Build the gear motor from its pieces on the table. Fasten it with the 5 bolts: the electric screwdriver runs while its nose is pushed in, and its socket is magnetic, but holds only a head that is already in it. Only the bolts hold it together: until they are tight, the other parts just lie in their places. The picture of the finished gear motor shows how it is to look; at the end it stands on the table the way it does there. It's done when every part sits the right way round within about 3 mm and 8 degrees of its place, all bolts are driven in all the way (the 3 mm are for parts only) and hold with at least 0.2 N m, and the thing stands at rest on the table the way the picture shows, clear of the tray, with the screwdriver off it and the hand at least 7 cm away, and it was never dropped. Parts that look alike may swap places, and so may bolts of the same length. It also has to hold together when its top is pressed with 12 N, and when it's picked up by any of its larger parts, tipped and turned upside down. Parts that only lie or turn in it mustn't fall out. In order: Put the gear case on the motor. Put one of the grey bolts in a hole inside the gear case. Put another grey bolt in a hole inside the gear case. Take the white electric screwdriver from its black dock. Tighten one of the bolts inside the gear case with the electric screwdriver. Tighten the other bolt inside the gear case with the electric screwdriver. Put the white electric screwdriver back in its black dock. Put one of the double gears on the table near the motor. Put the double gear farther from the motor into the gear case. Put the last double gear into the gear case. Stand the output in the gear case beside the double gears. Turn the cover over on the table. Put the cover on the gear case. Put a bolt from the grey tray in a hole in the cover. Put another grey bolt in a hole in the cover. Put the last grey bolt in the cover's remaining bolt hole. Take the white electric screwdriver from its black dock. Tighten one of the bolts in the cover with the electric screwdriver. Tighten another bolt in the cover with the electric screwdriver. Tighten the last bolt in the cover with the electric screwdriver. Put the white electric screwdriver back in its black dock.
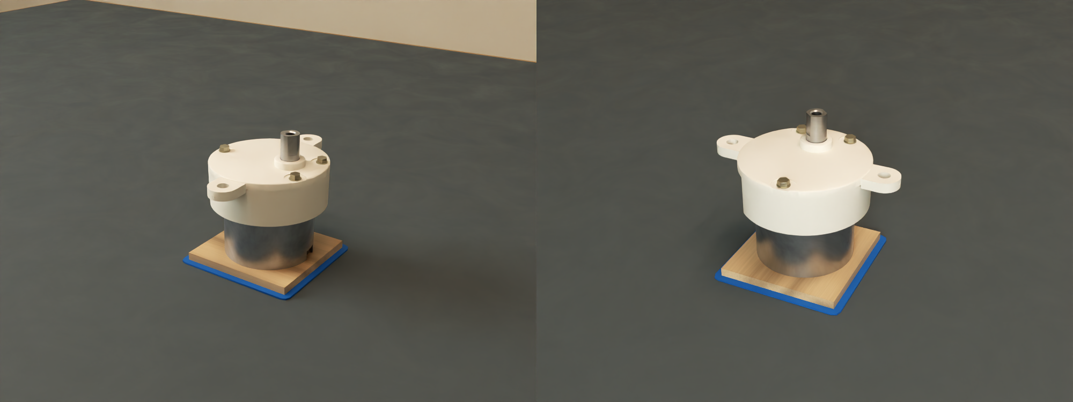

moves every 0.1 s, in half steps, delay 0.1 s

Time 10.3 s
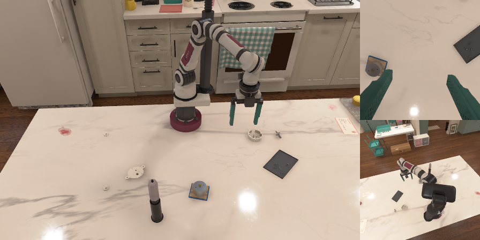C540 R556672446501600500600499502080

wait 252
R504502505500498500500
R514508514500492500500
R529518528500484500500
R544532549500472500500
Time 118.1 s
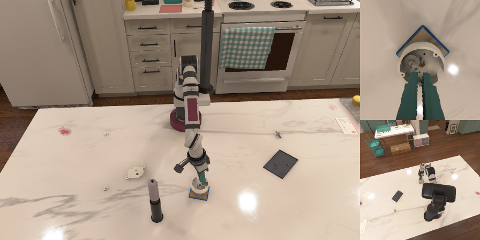C540 R517726421516598508458500591006

hold
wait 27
R499510498
R500522497
R500522497
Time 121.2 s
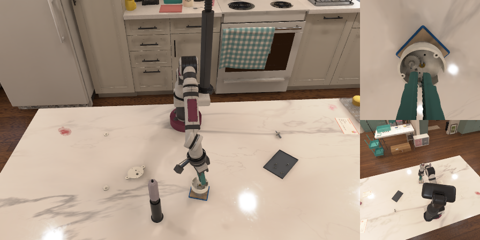C540 R517727421516598508458499591006

R500512500
hold
hold
hold
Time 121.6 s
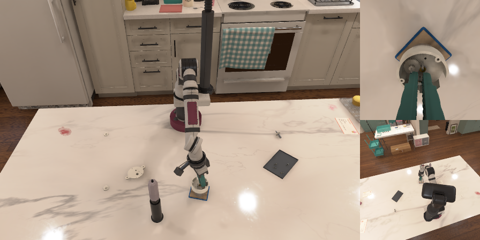C540 R517730421516598508458500591006

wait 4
R502502499
hold
hold
R501502502
R501504502
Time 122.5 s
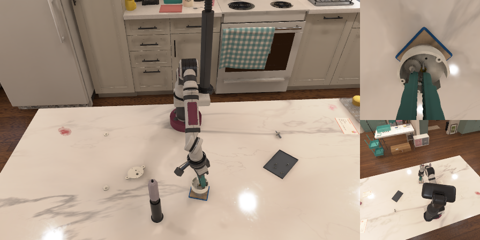C540 R517730421516598508458500591006

R500506500
R500506500
hold
hold
R500506500
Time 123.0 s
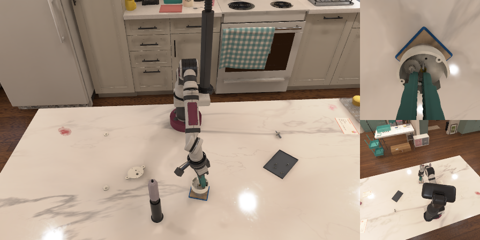C540 R517730421516598508458500591006

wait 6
R500500500
R500498500
hold
R501498502
hold
hold
R500504500
R500508500
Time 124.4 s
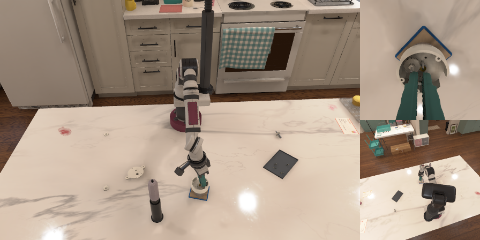C540 R517730421516598508458500591006

R500508500
hold
hold
R500508500
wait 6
R500504500
R500498500
hold
hold
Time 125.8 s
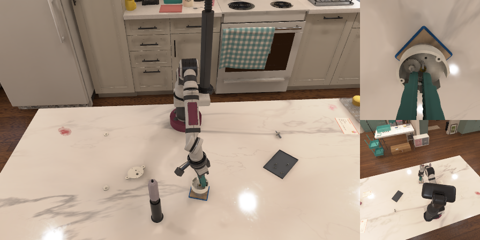C540 R517730421516598508458500591006

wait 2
R498502501
R497506500
R497506500
R498506501
hold
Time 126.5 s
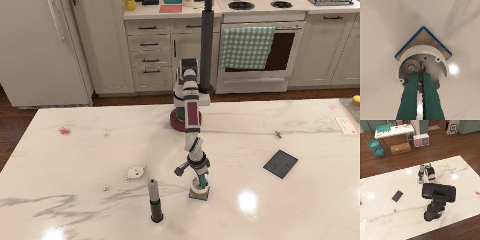C540 R517730421517598508458499591006

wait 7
R498504501
R498498501
R498496501
R500498500
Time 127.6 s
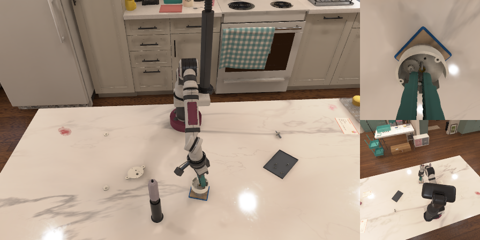C540 R517730421516598508458500591006

R500500497
hold
R500502500
R501504502
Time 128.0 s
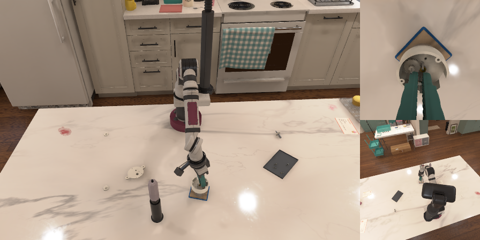C540 R517730421516598508458499591006

R502504499
R502506499
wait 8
R500502500
R500492500
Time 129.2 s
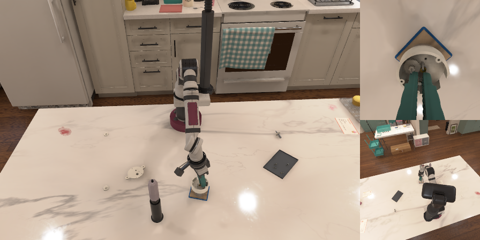C540 R517730421516598508458499591006

R501482502
R501476502
R501482502
hold
